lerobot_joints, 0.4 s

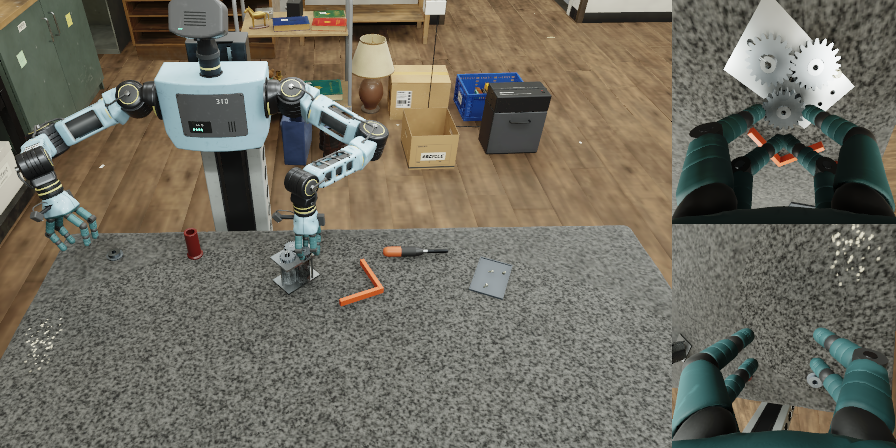R joints 45 64 -30 104 84 -91 128, 503 -309 206, 23 28 -93, -12 -94 -32, 59, tips 19 -38 131, 19 38 131, -19 38 131, -19 -38 131. L joints 60 61 -62 108 73 -97 34, 462 288 123, 4 7 -100, -99 16 -2, 36, tips 19 26 130, 19 -26 130, -19 -5 130, -19 4 130. Torso joints 659. Base. Camera 1596 346 1146, -77 1 -63, 2 100 0
{"right_j1.pos": 44.8, "right_j2.pos": 64.2, "right_j3.pos": -30.0, "right_j4.pos": 103.6, "right_j5.pos": 83.8, "right_j6.pos": -90.8, "right_j7.pos": 127.8, "right_grip.pos": 53, "right_thumb_x.pos": 18.6, "right_thumb_y.pos": -37.7, "right_thumb_z.pos": 131.1, "right_index_x.pos": 18.6, "right_index_y.pos": 37.7, "right_index_z.pos": 131.2, "right_middle_x.pos": -18.6, "right_middle_y.pos": 37.6, "right_middle_z.pos": 130.9, "right_ring_x.pos": -18.6, "right_ring_y.pos": -37.6, "right_ring_z.pos": 130.8, "left_j1.pos": 60.2, "left_j2.pos": 60.7, "left_j3.pos": -62.3, "left_j4.pos": 108.2, "left_j5.pos": 72.7, "left_j6.pos": -96.6, "left_j7.pos": 33.8, "left_grip.pos": 32, "left_thumb_x.pos": 18.7, "left_thumb_y.pos": 25.5, "left_thumb_z.pos": 129.9, "left_index_x.pos": 18.6, "left_index_y.pos": -26.3, "left_index_z.pos": 130.3, "left_middle_x.pos": -18.6, "left_middle_y.pos": -4.9, "left_middle_z.pos": 130.0, "left_ring_x.pos": -18.6, "left_ring_y.pos": 4.5, "left_ring_z.pos": 130.3, "t1.pos": 659.3, "forward.pos": 0.0, "left.pos": 0.0, "turn_left.pos": 0.0}

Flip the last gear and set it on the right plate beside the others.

{"right_j1.pos": 44.7, "right_j2.pos": 64.2, "right_j3.pos": -30.0, "right_j4.pos": 103.6, "right_j5.pos": 83.7, "right_j6.pos": -90.8, "right_j7.pos": 127.8, "right_grip.pos": 53, "right_thumb_x.pos": 18.6, "right_thumb_y.pos": -37.5, "right_thumb_z.pos": 131.1, "right_index_x.pos": 18.6, "right_index_y.pos": 38.0, "right_index_z.pos": 131.2, "right_middle_x.pos": -18.6, "right_middle_y.pos": 38.5, "right_middle_z.pos": 130.9, "right_ring_x.pos": -18.6, "right_ring_y.pos": -37.5, "right_ring_z.pos": 130.8, "left_j1.pos": 63.1, "left_j2.pos": 58.2, "left_j3.pos": -65.9, "left_j4.pos": 107.8, "left_j5.pos": 70.3, "left_j6.pos": -99.6, "left_j7.pos": 35.9, "left_grip.pos": 19, "left_thumb_x.pos": 18.7, "left_thumb_y.pos": 2.9, "left_thumb_z.pos": 122.4, "left_index_x.pos": 18.6, "left_index_y.pos": 12.6, "left_index_z.pos": 110.4, "left_middle_x.pos": -18.6, "left_middle_y.pos": 26.1, "left_middle_z.pos": 105.9, "left_ring_x.pos": -18.6, "left_ring_y.pos": -28.3, "left_ring_z.pos": 105.5, "t1.pos": 659.7, "forward.pos": 0.0, "left.pos": -0.2, "turn_left.pos": 0.0}
